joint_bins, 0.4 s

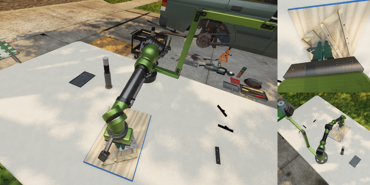R joints -26 61 -27 56 3 86 140, 538 143 36, -8 3 -100, 28 -96 -5, 10. Camera 721 275 562, -66 -29 -69, -47 88 8

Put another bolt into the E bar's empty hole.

128 125 127 128 125 133 126 27
